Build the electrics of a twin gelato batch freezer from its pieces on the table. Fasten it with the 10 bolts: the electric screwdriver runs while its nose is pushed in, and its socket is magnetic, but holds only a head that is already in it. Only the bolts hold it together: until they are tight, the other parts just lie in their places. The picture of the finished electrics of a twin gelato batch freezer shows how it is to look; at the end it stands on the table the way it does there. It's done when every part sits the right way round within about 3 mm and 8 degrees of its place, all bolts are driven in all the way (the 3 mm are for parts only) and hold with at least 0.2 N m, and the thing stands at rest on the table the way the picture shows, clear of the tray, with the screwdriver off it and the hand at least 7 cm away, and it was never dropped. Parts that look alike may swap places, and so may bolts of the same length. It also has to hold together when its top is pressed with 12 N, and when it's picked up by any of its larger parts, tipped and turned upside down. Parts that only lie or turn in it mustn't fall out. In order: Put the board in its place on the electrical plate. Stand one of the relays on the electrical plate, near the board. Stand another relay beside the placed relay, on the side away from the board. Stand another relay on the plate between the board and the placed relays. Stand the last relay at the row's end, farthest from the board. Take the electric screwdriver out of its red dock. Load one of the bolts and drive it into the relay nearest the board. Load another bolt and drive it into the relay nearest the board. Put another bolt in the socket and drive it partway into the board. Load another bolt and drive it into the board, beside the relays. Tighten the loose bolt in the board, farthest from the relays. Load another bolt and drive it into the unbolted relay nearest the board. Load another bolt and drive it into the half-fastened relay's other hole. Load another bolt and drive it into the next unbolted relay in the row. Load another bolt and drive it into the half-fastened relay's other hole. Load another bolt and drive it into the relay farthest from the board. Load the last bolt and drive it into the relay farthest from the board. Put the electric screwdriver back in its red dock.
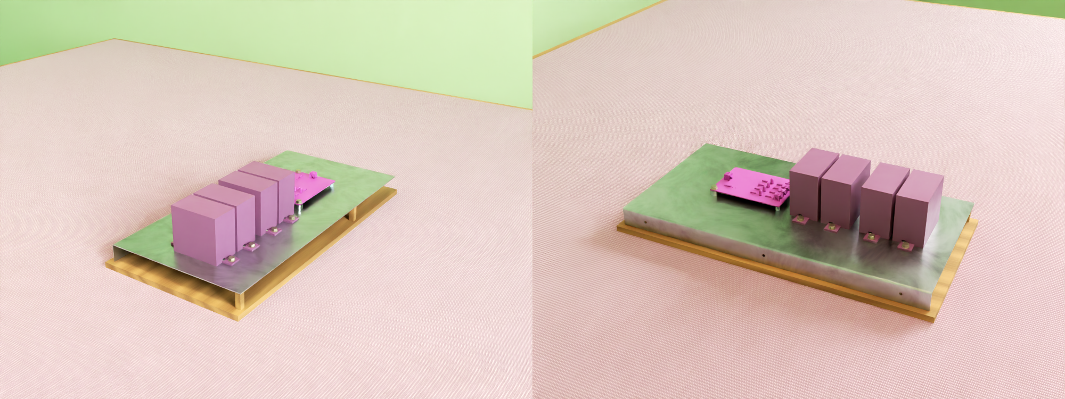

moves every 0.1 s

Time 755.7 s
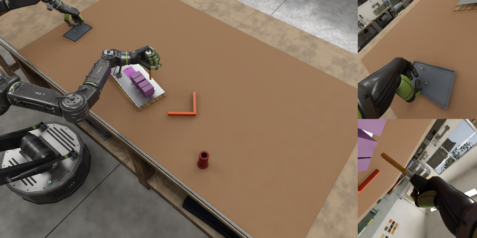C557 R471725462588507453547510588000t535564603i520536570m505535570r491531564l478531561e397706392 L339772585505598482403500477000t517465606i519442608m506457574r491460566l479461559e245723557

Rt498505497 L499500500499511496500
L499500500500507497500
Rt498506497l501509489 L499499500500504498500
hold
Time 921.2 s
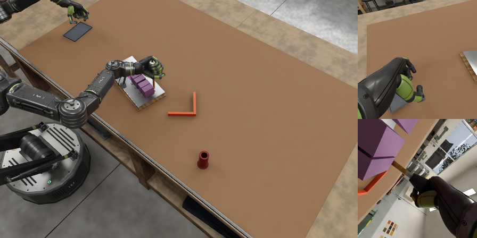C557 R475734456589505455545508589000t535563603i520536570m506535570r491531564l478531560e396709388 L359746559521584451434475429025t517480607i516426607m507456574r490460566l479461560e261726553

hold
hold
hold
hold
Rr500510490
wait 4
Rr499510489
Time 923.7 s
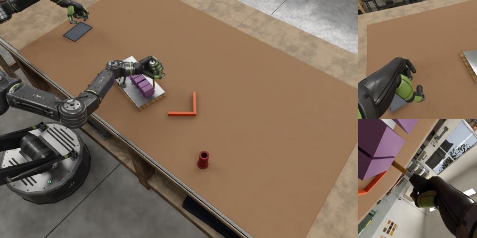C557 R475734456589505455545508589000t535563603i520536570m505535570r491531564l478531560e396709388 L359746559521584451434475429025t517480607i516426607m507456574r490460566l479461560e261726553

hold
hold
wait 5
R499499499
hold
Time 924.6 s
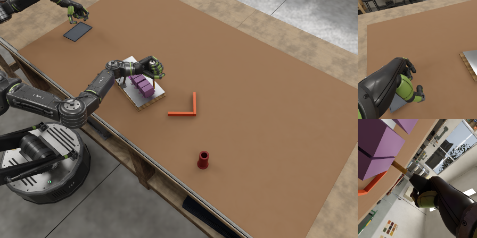C557 R475734456589505455545508589000t535563603i520536570m505535570r491531564l478531560e396709388 L359746559521584451434475429025t517480607i516426607m507456574r490460566l479461560e261726553

R498500499
R497501499
R497502499
R497501499l502510491
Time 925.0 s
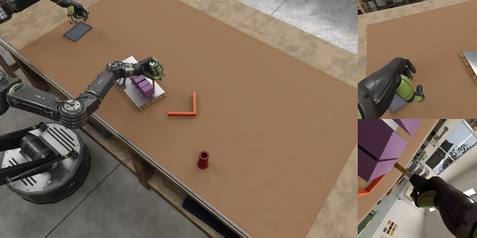C557 R475735456589505455545508589000t535563603i520536570m505535570r491531564l478531560e395709388 L359746559521584451434475429025t517480607i516426607m507456574r490460566l479461560e261726553

R497501500
R498500500
hold
R499499500
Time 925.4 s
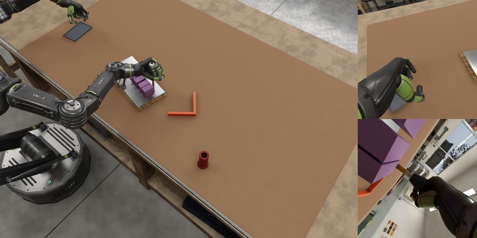C557 R475736456589505455545508589000t535563603i520536570m505535570r491531564l478531561e395710388 L359746559521584451434475429025t517480607i516426607m507456574r490460566l479461560e261726553

R499500499l501509491
R499502499
R500503499
R500504500
R500504500
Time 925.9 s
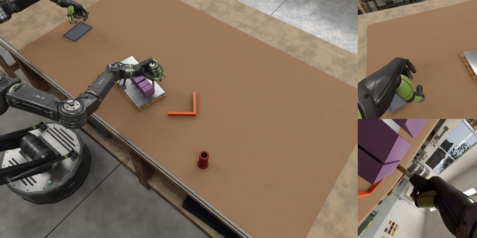C557 R475737455589506455545508589000t535563603i520536570m505535570r491531564l478531561e395710388 L358746559521584451434475429025t517480607i516426607m507456574r490460566l479461560e261726552

hold
R499503499
hold
hold
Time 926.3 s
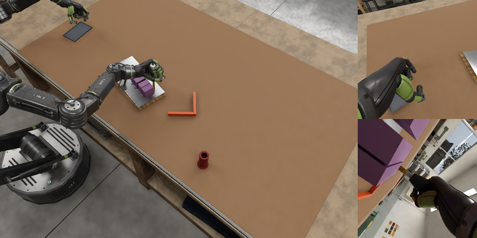C557 R475738455589506455545508589000t535563603i520536570m505535570r491531564l478531561e395710388 L359746559521584451434475429025t517480607i516426607m507456574r490460566l479461560e261726552

hold
Rm500508488l501509491
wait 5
R498501500
R498503500i501507486
R499503501r500510490
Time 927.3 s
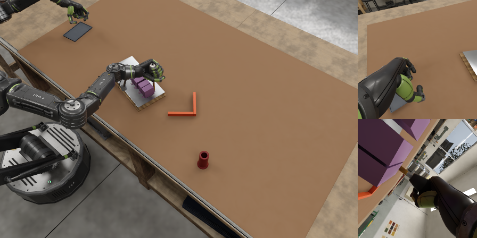C557 R475738455589506455545507589000t535563603i520536570m506535570r491531564l478531560e395710388 L359746559521584451434475429025t517480607i516426607m507456574r490460566l479461560e261726552

R499504501
R499504501
R498504501
R498504501
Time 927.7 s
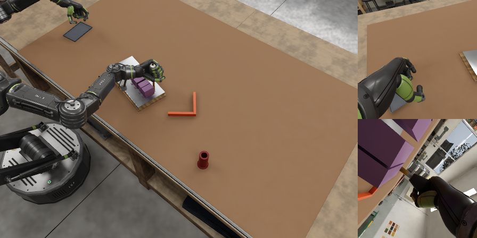C557 R475739455589506455545508589000t535563603i520536570m506535570r491531564l478531560e396710388 L359746559521584451434475429025t517480607i516426607m507456574r490460566l479461560e261726552

Rr499510490
R498504500
R498504500
hold
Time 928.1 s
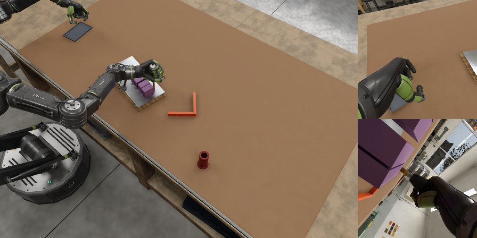C557 R475739456589506455545508589000t535563603i520536570m505535570r491531564l478531560e396710388 L359746559521584451434475429025t517480607i516426607m507456574r490460566l479461560e261726552

hold
hold
R499504500
hold
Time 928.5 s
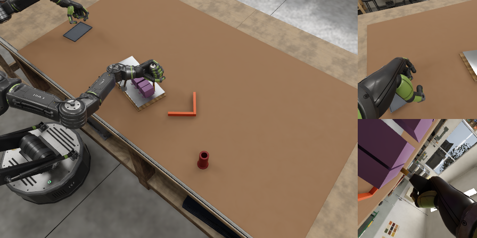C557 R475739456589506455545508589000t535563603i520536570m506535570r491531564l478531561e396711388 L359746559521584451434475429025t517480607i516426607m507456574r490460566l479461560e261726552

Ri501508487r498510490l500509491
R498503500
R498504500
Rl501509491
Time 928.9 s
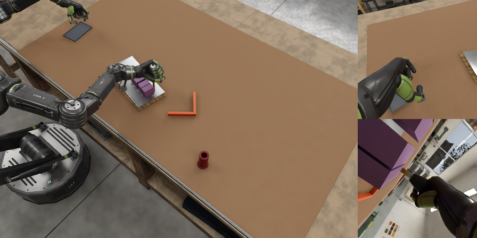C557 R475739456589507455544508589000t535563603i520536570m505535570r490531564l477531560e396711388 L359746559521584451434475429025t517480607i516426607m507456574r490460566l479461560e261726552

hold
hold
hold
Rr499510491
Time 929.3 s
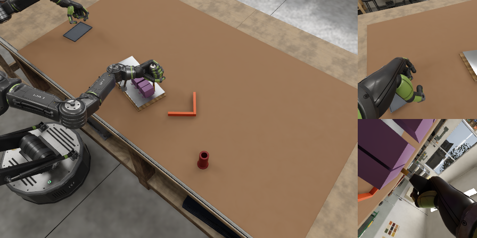C557 R475739456589507455545508589000t535563603i520536570m505535570r490531564l477531560e396711388 L359746559521584451434475429025t517480607i516426607m507456574r490460566l479461560e261726552

hold
Rr500510490l502509490
Ri502508487
hold
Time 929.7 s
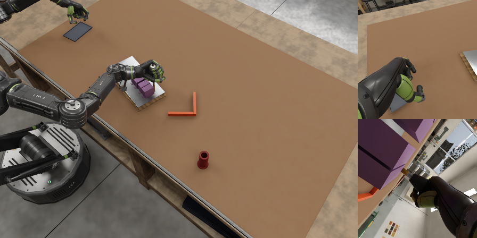C557 R475739456589506455545508589000t535563603i520536570m505535570r491531564l478531560e396711388 L359746559521584451434475429025t517480607i516426607m507456574r490460566l479461560e261726552

hold
R498503501
Rr499510490
hold
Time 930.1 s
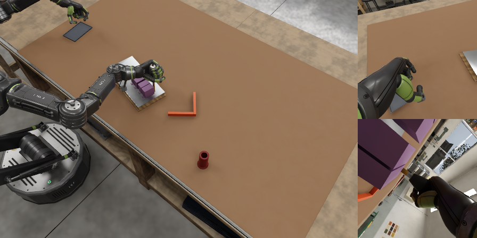C557 R475740456589506455544508589000t535563603i520536570m505535570r491531564l478531560e396711388 L359745559521584451434475429025t517480607i516426607m507456574r490460566l479461560e261726552

R498503500
hold
hold
hold
hold
Ri501508487
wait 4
Rr498510490
R498502500l501509491
R497500500m500508487
R497497501r499510490
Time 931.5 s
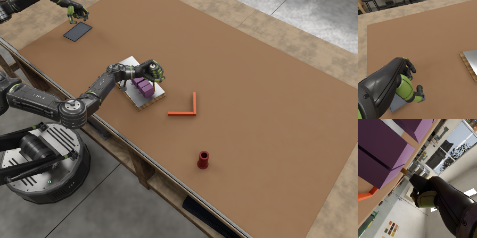C557 R475739456589506455545508589000t535563603i520536570m506535570r491531564l478531560e396711388 L359746559521584451434475429025t517480607i516426607m507456574r490460566l479461560e261726552

R497493501i501507486
R497487502
R498477502
R498467501
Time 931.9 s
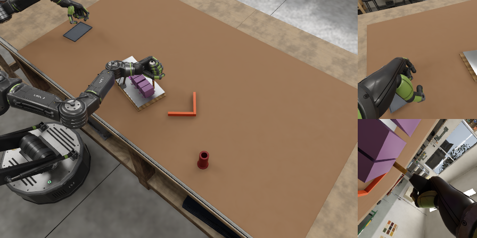C557 R475733456589505455545508589000t535563603i520536570m506535569r491531564l478531560e396710388 L359746559521584451434475429025t517480607i516426607m507456574r490460566l479461560e261726553

R499464500
R500463500m500508488
R501464499
R501466499
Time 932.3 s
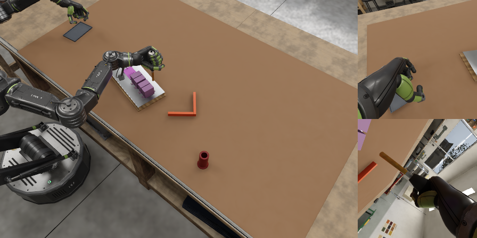C557 R475720456589505455545508589000t535563603i520536570m506535569r491531564l478531560e395706386 L359746559521584451434475429025t517480607i516426607m507456574r490460566l479461560e261726553

R500471500e501491501
R499479500
R499487500r499510490
R499494500
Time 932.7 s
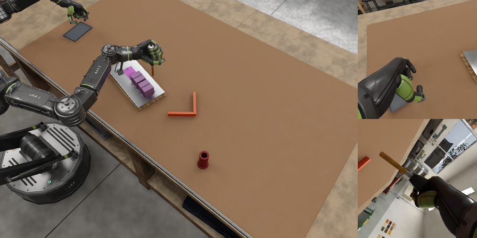C557 R476711456589505455545508589000t535563603i520536570m506535569r491531564l478531560e396703386 L359746559521584451434475429025t517480607i516426607m507456574r490460566l479461560e261725552

hold
Rm499508488
hold
Rl502509491
Ri501508487
hold
Rm500508488
hold
hold
hold
hold
Rl501509491
hold
hold
hold
hold
hold
hold
hold
hold
hold
hold
hold
hold
hold
hold
Rm500508489
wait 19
Rm499508488
hold
hold
hold
Rm500508488
hold
hold
hold
hold
hold
hold
hold
hold
hold
hold
hold
Rl501509492
hold
hold
hold
Rl501509491
hold
hold
Rr499510489
hold
hold
hold
hold
hold
hold
hold
hold
hold
Rm500508488
hold
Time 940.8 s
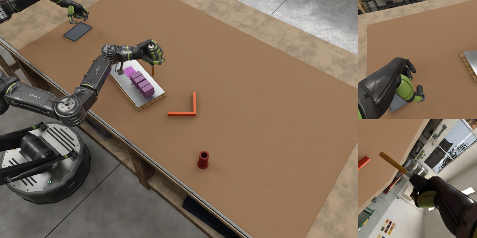C557 R476711456589505455545508589000t535563603i520536570m505535570r491531564l478531560e396703386 L359746559521584451434475429025t517480607i516426607m507456574r490460566l479461560e261725552

B499498500
B498493500
B496485500
B493477500
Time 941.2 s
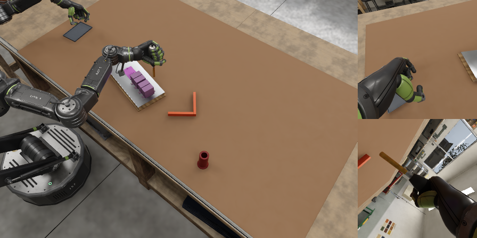C557 R478711453589505455545508589000t535563603i520536570m506535570r491531564l478531560e397703384 L361746556521584450434475429025t517480607i516426607m507456574r490460566l479461560e263725550

L501498497500500500500 B491470500
R500499497501500500500 L500498497 B489463500
B488457500
B486452500
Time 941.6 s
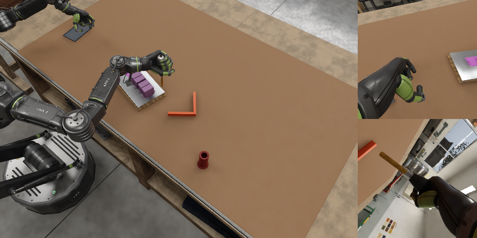C557 R488711438589505455545508589000t535563603i520536570m506535570r491531564l478531560e406704371 L371745541521584450434475429025t517480607i516426607m507456574r490460566l479461560e272725537

B485448500
B484444500
B483441500
B482438500
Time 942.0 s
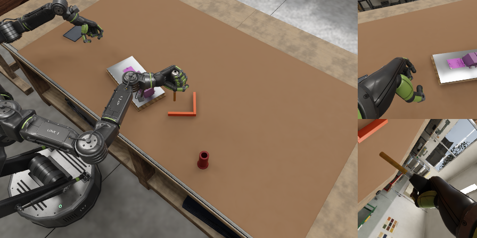C557 R503711417589505455545508589000t535563603i520536570m506535570r491531564l478531560e421704350 L386746520521584450434474429025t517480607i516426607m507456574r490460566l479461560e286725516

Rl501509490 B481436500
B481436500
B481437500
Rl501509491 B482439500
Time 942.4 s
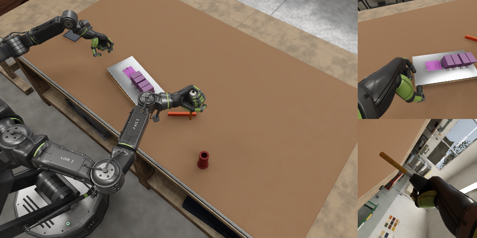C557 R519711393589505455545508589000t535563603i520536570m506535570r491531564l478531560e437704327 L402746496521584450434474429025t517480607i516426607m507456574r490460566l479461560e302725493

Rr499510490 B483441500
R498497501 B484444500
B484448500
B486453500
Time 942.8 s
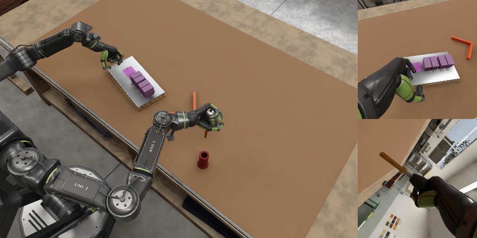C557 R532711376589505455545508589000t535563603i520536570m506535570r491531564l478531560e451704306 L415746478521584450434474429025t517480607i516426607m507456574r490460566l479461560e316726472

B488458500
B490464500
B491471500
B493478500
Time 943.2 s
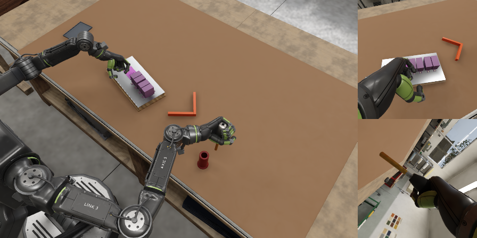C557 R542711361589505455545508589000t535563603i520536570m506535570r491531564l478531560e461704292 L425746463521584450434474429025t517480607i516426607m507456574r490460566l479461560e326726458

B496485500
B498493500
hold
hold
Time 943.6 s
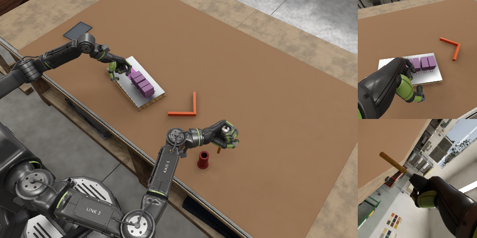C557 R543711359589505455545508589000t535563603i520536570m506535570r491531564l478531560e463704289 L426746461521584450434474429025t517480607i516426607m507456574r490460566l479461560e328726454

hold
hold
hold
hold
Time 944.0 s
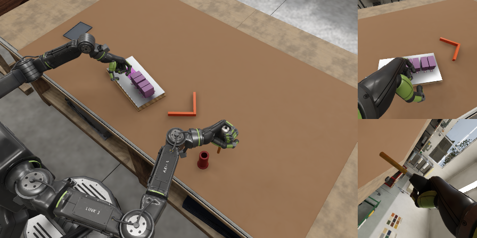C557 R544711358589505455545508589000t535563603i520536570m506535570r491531564l478531560e463704289 L426746461521584450434474429025t517480607i516426607m507456574r490460566l479461560e328726454

hold
hold
hold
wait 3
R497497500
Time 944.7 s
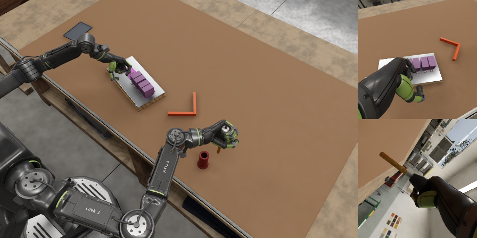C557 R543711358589505455545508589000t535563603i520536570m506535570r491531564l478531560e463704289 L426746461521584450434474429025t517480607i516426607m507456574r490460566l479461560e328726454

R494497502501497500500r499510491l502510492
R489496504501494500500
R482498507501491500500
R478501509501488500500l501509491
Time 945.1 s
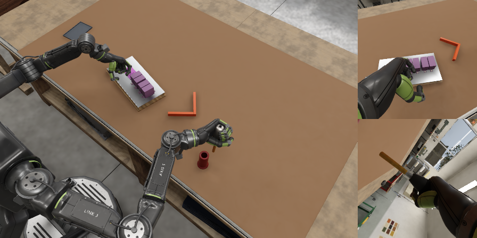C557 R538711361593504464535507593000t535563603i520536570m506535570r491532565l478532561e462703285 L426746461521584450434474429025t517480607i516426607m507456574r490460566l479461560e328726454

R478508510501487500500r499510490
R482513508501489499500
R488516505501493499500
R493513503500496500500
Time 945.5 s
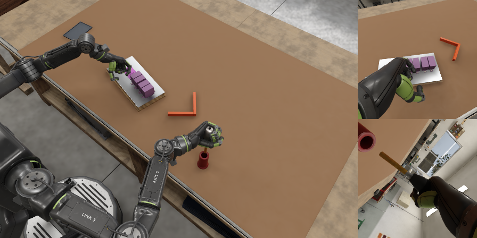C557 R532717365597503478522505597000t535563603i520536570m506535570r491532565l478532561e460704280 L426746461521584450434474429025t517480607i516426607m507456574r490460566l479461560e328726454

hold
R498500500
hold
Rm499508488
hold
Rr499510489
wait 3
Rm500508488
Rl501509490
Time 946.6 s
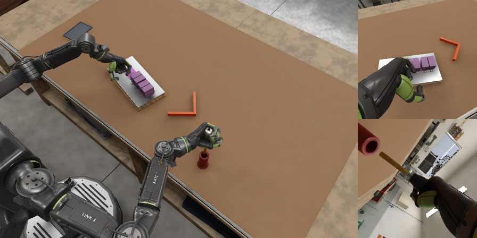C557 R532719365598503478521506598000t535563603i520536570m505535570r491531564l478532560e459704280 L426746461521584450434474429025t517480607i516426607m507456574r490460566l479461560e328725454

hold
hold
hold
hold
hold
Ri501507486
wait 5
Rr498510490
hold
Rl501509491
hold
Rr499510490
hold
hold
hold
hold
R498499499
R498501499
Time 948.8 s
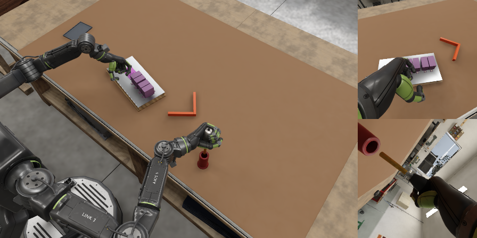C557 R532719365598503478521506598000t535563603i520536570m505535570r491531564l478531560e459704280 L426746461521584450434474429025t517480607i516426607m507456574r490460566l479461560e328725454

R498504500i501508487
R498507500
R498511500r499510490
R498515499
